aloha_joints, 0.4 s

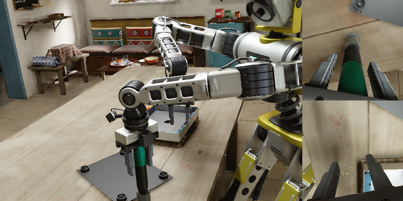R joints 110 39 -115 125 95 -71 -156, 341 -130 150, 0 0 -100, 85 -53 1, 46. L joints 98 15 -108 55 -74 82 -31, 579 123 168, 0 -1 -100, -93 -36 0, 54. Torso joints 382. Base. Camera 794 886 647, -31 -89 -34, -93 35 -7
[1.718, 0.270, -1.885, 0.966, -1.294, 1.423, -0.544, 0.49, 1.918, 0.688, -2.013, 2.186, 1.665, -1.247, -2.727, 0.41, 0.382, 0.000, 0.000, 0.000]

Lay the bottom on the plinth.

[1.755, 0.274, -1.870, 0.967, -1.281, 1.466, -0.546, 0.49, 1.925, 0.747, -2.027, 2.194, 1.659, -1.256, -2.661, 0.41, 0.382, 0.000, 0.000, 0.000]
